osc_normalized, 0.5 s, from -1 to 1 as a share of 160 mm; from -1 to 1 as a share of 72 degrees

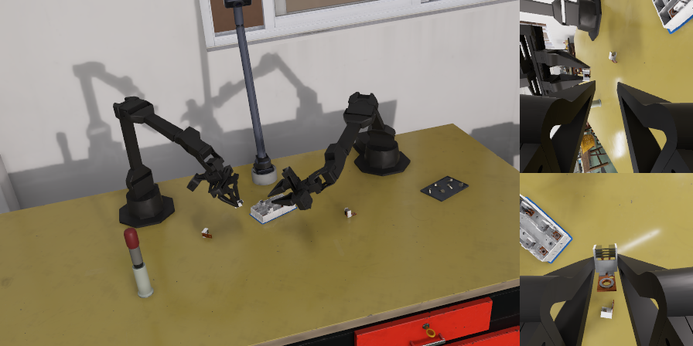R 357 -168 143, 15 36 -92, 91 -41 -1, 21. L 386 -52 148, -33 -85 -41, 14 39 -91, 23. Camera 1875 -343 1095, -86 15 -49, 23 97 -10

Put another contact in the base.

[0.029, 0.339, -0.126, 0.013, -0.004, 0.043, 0.68, 0.000, 0.000, 0.000, 0.000, 0.000, 0.000, 0.30]
